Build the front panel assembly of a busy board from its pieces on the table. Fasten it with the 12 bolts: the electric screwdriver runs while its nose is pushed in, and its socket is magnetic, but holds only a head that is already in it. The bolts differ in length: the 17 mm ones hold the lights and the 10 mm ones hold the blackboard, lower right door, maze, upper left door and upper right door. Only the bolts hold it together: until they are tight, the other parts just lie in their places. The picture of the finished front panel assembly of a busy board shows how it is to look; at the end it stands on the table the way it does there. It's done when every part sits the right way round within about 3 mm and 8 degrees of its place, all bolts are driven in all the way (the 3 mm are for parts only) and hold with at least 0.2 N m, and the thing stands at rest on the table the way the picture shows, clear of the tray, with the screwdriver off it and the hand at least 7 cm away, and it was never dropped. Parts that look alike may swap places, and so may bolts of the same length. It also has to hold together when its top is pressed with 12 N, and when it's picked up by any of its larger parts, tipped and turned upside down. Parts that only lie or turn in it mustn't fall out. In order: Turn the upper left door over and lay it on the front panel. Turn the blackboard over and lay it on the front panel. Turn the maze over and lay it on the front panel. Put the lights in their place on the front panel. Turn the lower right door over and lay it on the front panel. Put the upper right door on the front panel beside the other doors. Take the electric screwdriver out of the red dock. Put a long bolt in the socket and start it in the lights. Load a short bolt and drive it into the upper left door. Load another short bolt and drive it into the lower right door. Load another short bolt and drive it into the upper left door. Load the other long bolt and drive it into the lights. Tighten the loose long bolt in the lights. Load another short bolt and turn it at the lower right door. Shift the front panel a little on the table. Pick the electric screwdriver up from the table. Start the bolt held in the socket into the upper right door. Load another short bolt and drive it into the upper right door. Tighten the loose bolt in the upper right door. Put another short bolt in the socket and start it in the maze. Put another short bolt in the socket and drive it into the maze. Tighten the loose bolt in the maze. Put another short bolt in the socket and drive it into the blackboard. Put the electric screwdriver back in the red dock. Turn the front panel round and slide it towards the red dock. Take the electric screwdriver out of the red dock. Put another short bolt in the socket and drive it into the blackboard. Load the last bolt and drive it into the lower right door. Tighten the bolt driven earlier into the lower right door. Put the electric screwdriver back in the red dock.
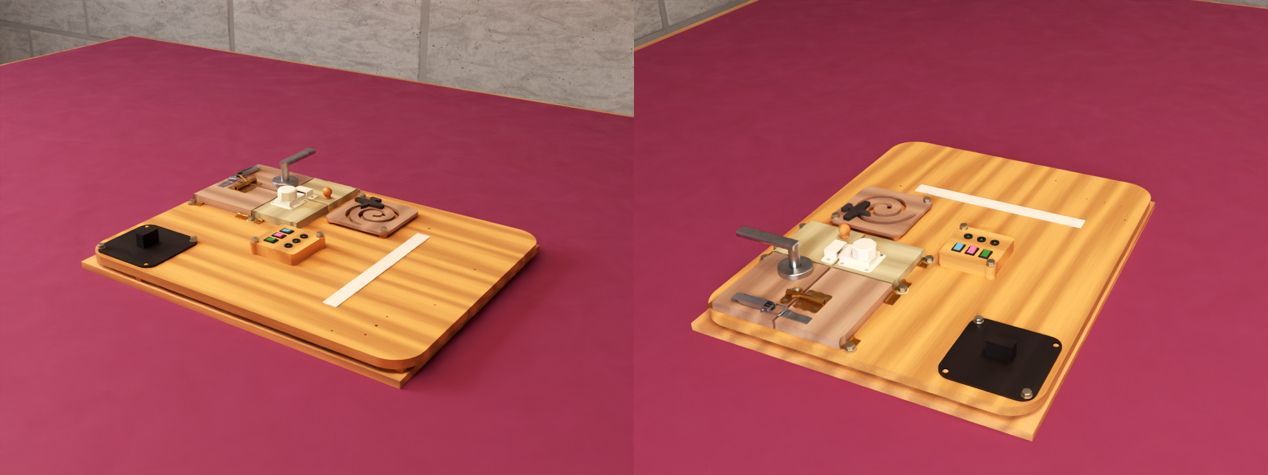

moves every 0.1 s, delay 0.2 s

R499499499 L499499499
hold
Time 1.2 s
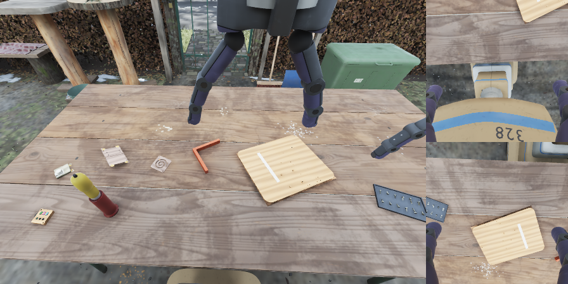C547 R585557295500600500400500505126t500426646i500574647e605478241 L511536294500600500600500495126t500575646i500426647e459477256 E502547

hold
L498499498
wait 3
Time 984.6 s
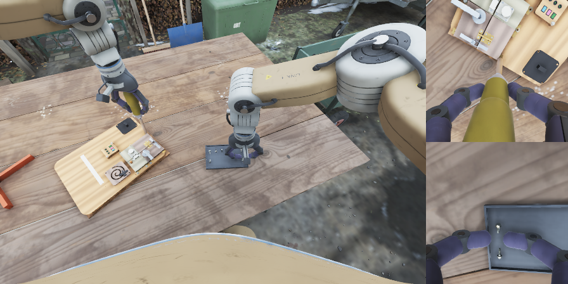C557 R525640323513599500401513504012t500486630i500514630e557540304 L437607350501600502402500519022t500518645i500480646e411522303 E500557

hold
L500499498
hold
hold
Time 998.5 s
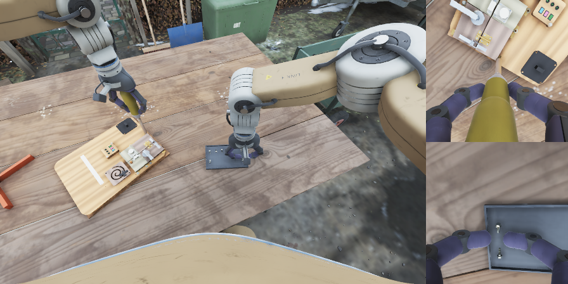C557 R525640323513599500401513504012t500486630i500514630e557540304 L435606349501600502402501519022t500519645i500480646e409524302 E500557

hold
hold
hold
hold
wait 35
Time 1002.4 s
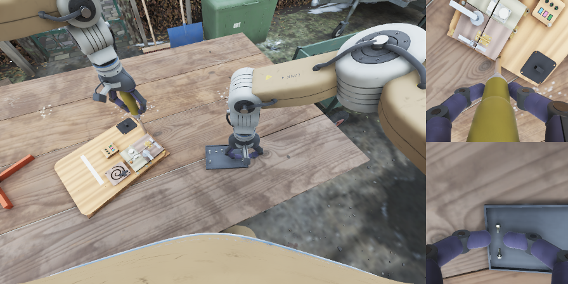C557 R525640323513599500401513504012t500486630i500514630e557540304 L435606349501600502402500519022t500519645i500480646e409524302 E500557

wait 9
Lt500473487i500543473
Lt500478491i500536480
Lt500484495i500528487
L500498498t500491497i500519492
L500497498t500494499i500514495
L501496498t500495498i500511496e505496500
Lt500496499i500508498
L501496498i500506498
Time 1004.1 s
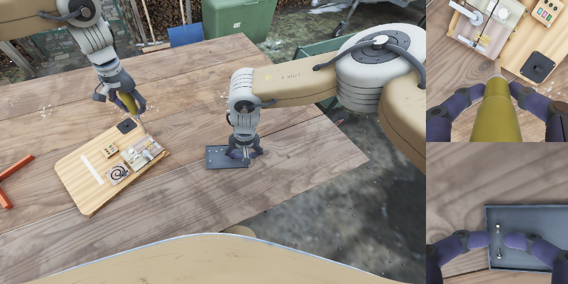C557 R525640323513599500401513504012t500486630i500514630e557540304 L435606349501600502402500519024t500521646i500481646e409524302 E500557

L501496499499500501500t500496499i500504499e508495502
Lt500497499i500504499
L502497498498500502500i500503499
L501499497497500502500e518498503
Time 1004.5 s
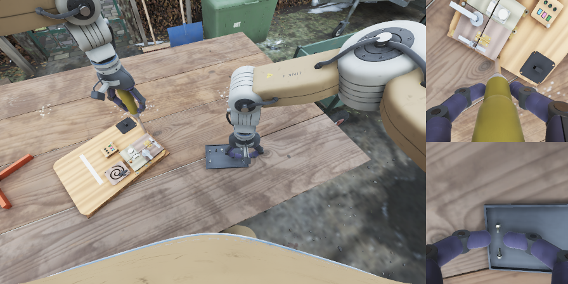C557 R525639323513599500401513504012t500486630i500514630e557539304 L435605349500600502402500519025t500522647i500480647e410521302 E500557

L501499499498500502500i500503499
L500499499499500502500
L500500498499500501500t500498499i500503499e509499502
L500501497
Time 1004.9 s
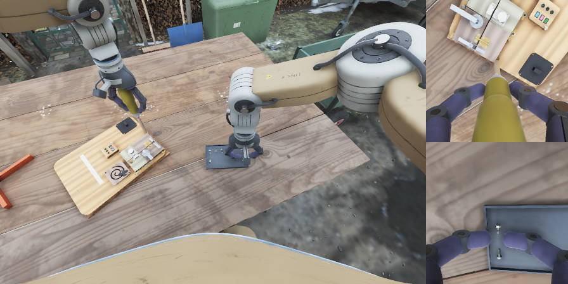C557 R525640323513599500401513504012t500486630i500514630e557540304 L435605349498600499402498519026t500522646i500479647e414520303 E500557

L500501497
L501502498
hold
Li500502500
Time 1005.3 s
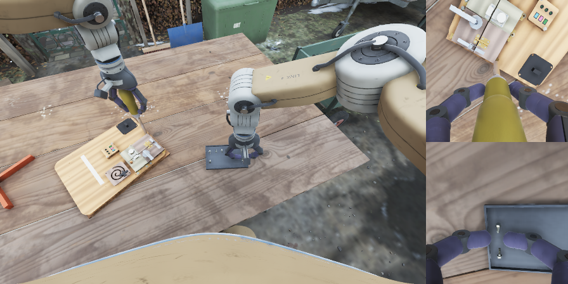C557 R525641323513599500401513504012t500486630i500514630e556540304 L435606349497600498402498519026t500522646i500479646e416520303 E500557

hold
hold
hold
hold
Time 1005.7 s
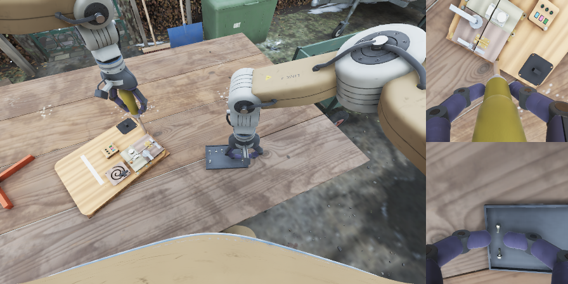C557 R525641323513599500401513504012t500486630i500514630e556540304 L435606350497600498402498519026t500522646i500479647e416520303 E500557

hold
hold
hold
hold
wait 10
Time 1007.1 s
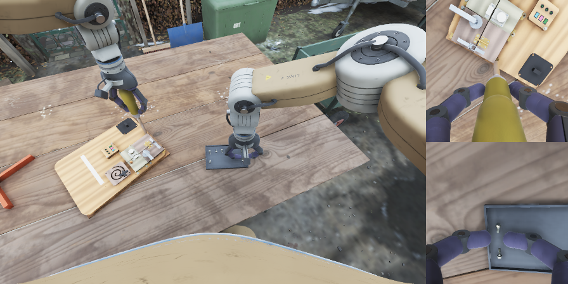C557 R525641323513599500401513504012t500486630i500514630e557540304 L435606350497600498402497519026t500522646i500479647e416520303 E500557

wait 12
L500502498i500502500
L500501498t500499500i500501500
Lt500501500i500499500
L501499498t500504500i500497500
Lt500501500i500499500
L501499498501500500500t500502500i500498500
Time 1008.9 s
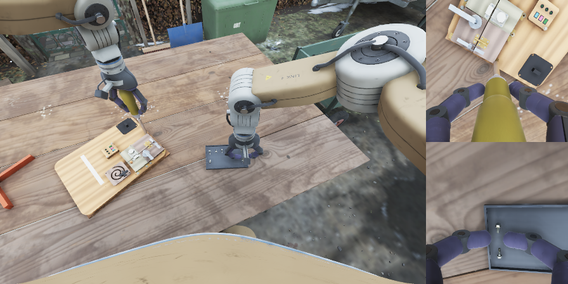C557 R525641323513599500401513504012t500486630i500514630e557540304 L435607350497600498402497519028t500522646i500478647e416520303 E500557

Lt500503500i500496500
hold
hold
hold
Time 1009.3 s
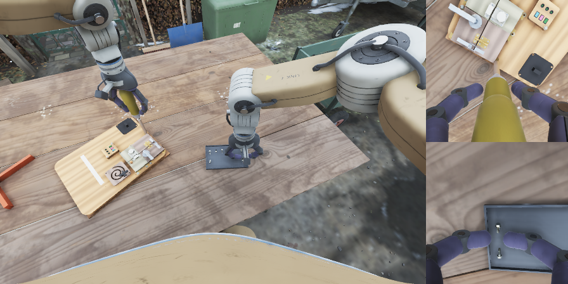C557 R525641323513599500401513504012t500486630i500514630e557540304 L435606350497600498402497519035t500526646i500475647e415520303 E500557

Lt500495500i500506500
hold
Lt500495500i500506499
Lt500495500i500507499
Lt500495500i500503500
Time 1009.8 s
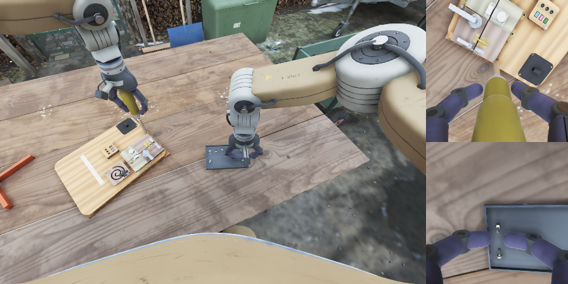C557 R525641323513599500401513504012t500486630i500514630e557540304 L435606350497600498402497519030t500524646i500477647e415520303 E500557

Lt500492497i500512496
Lt500481492i500529487
Lt500471484i500543474
Lt500470484i500544473
Lt500469484i500544473
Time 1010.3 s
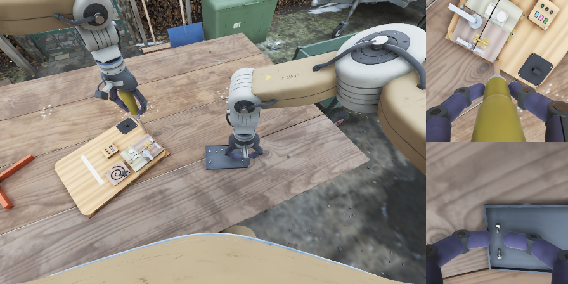C557 R525641323513599500401513504012t500486630i500514630e557540304 L435607350497600498402497519024t500520646i500480647e415520303 E500557

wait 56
L501497498
hold
L500495498
L500492498
L501490498
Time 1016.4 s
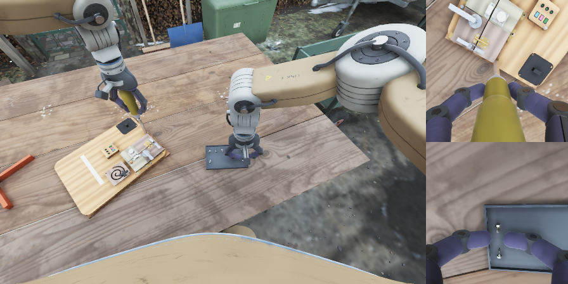C557 R525641323513599500401513504012t500486630i500514630e557540304 L435607349497600498402497519022t500519645i500481646e415520303 E500557

L501487498
L501482498
L501479498e507488497
L501479498
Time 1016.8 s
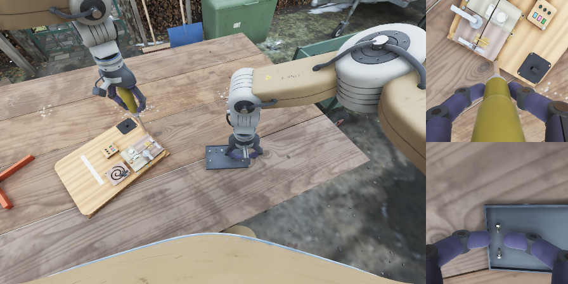C557 R525641323513599500401513504012t500486630i500514630e557540304 L435603349497600498402497519022t500519645i500481646e415518302 E500557

L501480497
L501483498
L501489498e508494499
L501494498
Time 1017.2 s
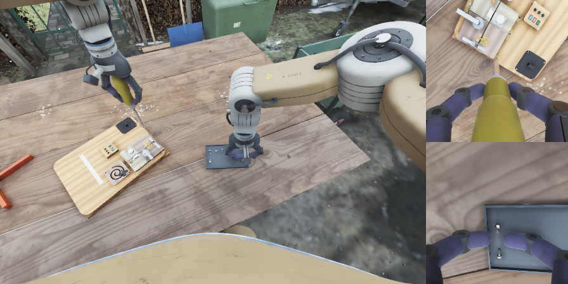C557 R525640323513599500401513504012t500486630i500514630e557540304 L435594349497600499402497519022t500519645i500481646e416512301 E500557

hold
L500498498
hold
hold
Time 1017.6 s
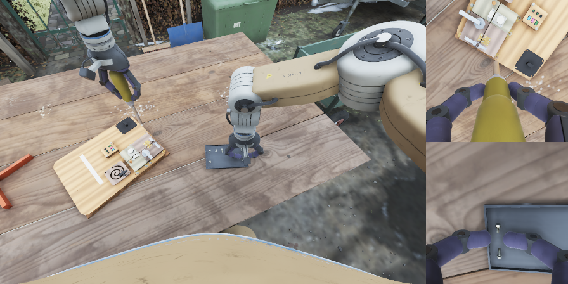C557 R525640323513599500401513504012t500486630i500514630e557540304 L436592349497600498402497519022t500519645i500481646e417510300 E500557

hold
hold
hold
hold
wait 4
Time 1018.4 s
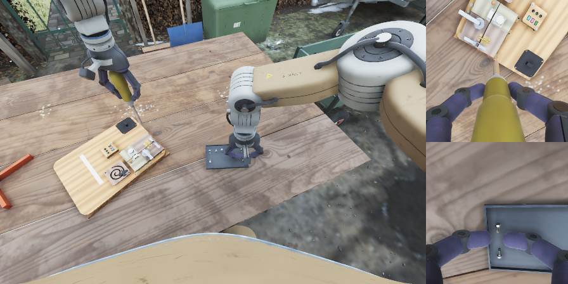C557 R525640323513599500401513504012t500486630i500514630e557540304 L435592349497600498402497519022t500519645i500481646e417510300 E500557

hold
hold
hold
hold
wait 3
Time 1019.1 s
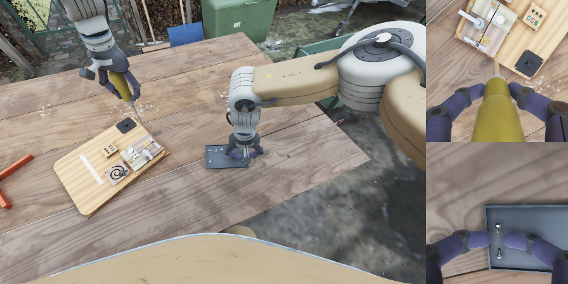C557 R525640323513599500401513504012t500486630i500514630e557540304 L435592349497600498402497519022t500519645i500481646e417510300 E500557

hold
hold
hold
hold
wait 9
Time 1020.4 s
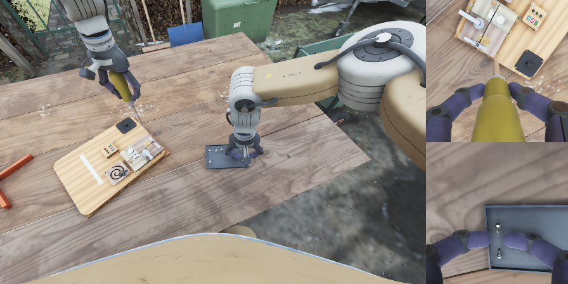C557 R525640323513599500401513504012t500486630i500514630e557540304 L435592349497600498402497519022t500519645i500481646e417510300 E500557

hold
hold
hold
hold
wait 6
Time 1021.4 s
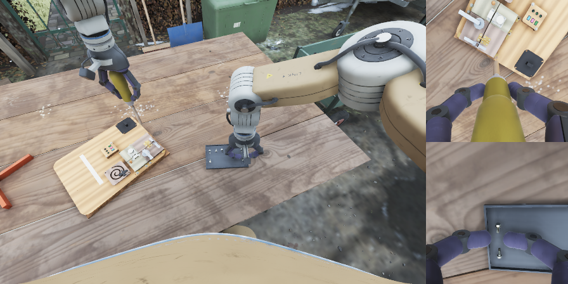C557 R525640323513599500401513504012t500486630i500514630e557540304 L435592349497600498402497519022t500519645i500481646e417510300 E500557

hold
hold
hold
hold
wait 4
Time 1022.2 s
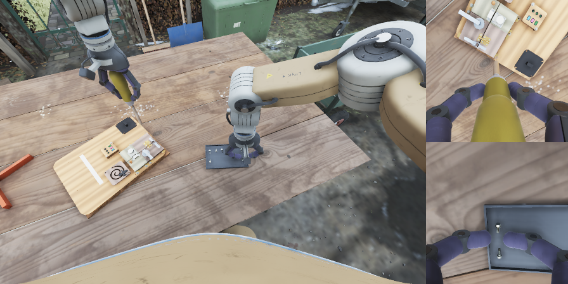C557 R525640323513599500401513504012t500486630i500514630e557540304 L435592349497600498402497519022t500519645i500481646e417510300 E500557

hold
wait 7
R501497499 L501497498
R501491499 L501495498
R502484499500498500500t500497500i500503500 L501492497
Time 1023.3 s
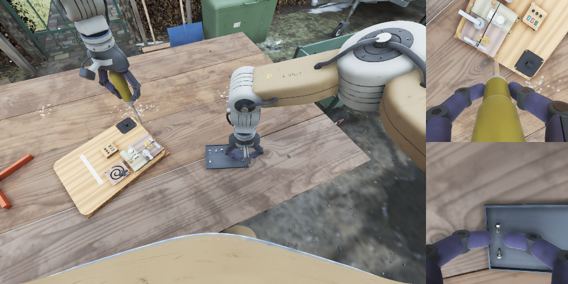C557 R525639323513599500401513504012t500486630i500514630e557540304 L435592349497600498402497519022t500519645i500481646e417510300 E500557

R504477500499494500500 L501488495
R507474503499487501500t500493500i500507500 L500484491
R511479507498477502500t500490501i500509500 L499483482e488484491
R515485510498468502500t500494500i500506500 L497484472e479479486
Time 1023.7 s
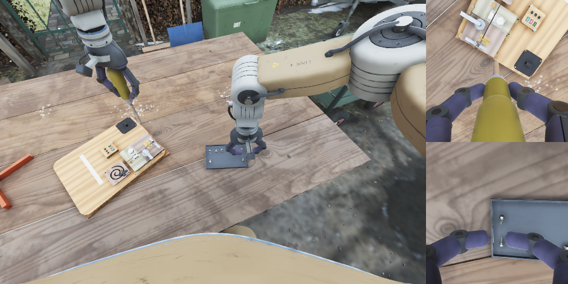C557 R526634323513599500401513500016t500484630i500516630e559535304 L435589349497600498402497519022t500519645i500481646e417508299 E500557

R518489512498462503500t500487503i500514504 L496487462500500500500
R519492512498459503500t500496500i500505500 L495491455e467487481
R520493513499458502500t500492503i500514509 L494492453500500500500e470486477
R519493513499459502500t500494503i500508505 L495492454
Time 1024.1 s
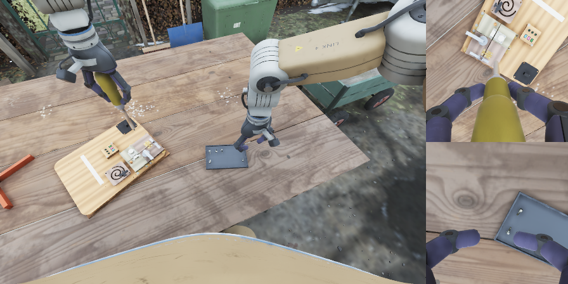C557 R532627329508600502414508450040t500471632i500528632e565528304 L434584336497600499402497519022t500519645i500481646e407501294 E500557

R520493514500458502500t500488511i500516513e518496499 L495492455500500500500e476492480
R520493513501458502500i500506506e520499499 L496493461
R520494512501458501500t500488509i500515507e519501498 L497495471
R519494513502459500500t500495504i500501503 L499496481
